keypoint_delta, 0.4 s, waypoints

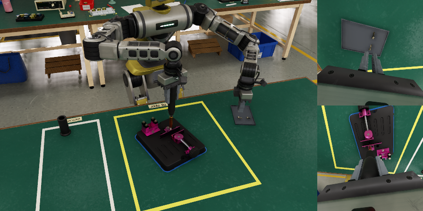R 52 635 900, 0 100 1, -81 0 -59, 34. L 383 777 1018, 1 100 1, -6 1 -100, 12. Base. Camera 841, 0 60 80, 100 0 0

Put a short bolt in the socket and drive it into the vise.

R500501500492501494508501506 L500500500 B500500500
